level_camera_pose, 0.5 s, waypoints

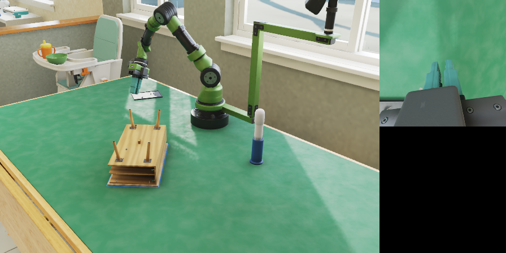R -262 629 1736, -21 87 -45, -58 -48 -66, 11. Camera 717, 0 42 91, 100 0 0
R435657684479587455442452434011

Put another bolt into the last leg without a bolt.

R435657696476582449409463483011
